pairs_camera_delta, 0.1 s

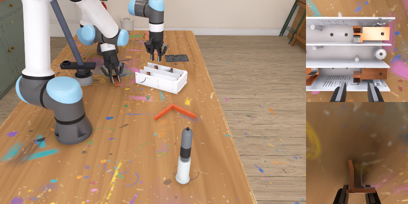R -205 -128 1328, 20 96 17, 89 -25 37, 26. L 16 -246 1343, 0 83 56, -89 -26 38, 33. Camera 1437, 0 -83 -56

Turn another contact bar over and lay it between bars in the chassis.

R: position x=+0 y=-3 z=-2 rotation rx=+0.0 ry=+0.0 rz=+0.0 grip=-25 | L: position x=+0 y=-2 z=-2 rotation rx=-0.5 ry=+0.4 rz=+0.3
